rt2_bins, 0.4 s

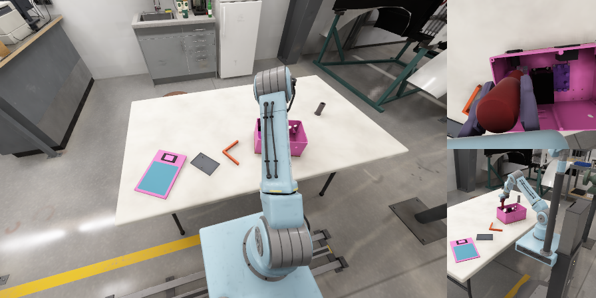R 680 -288 967, 37 -10 -92, -26 -97 0, 34. Base. Camera 13 166 1567, 61 -16 -78, -25 -97 0

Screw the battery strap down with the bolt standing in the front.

0 128 132 128 128 128 128 168 128 128 128
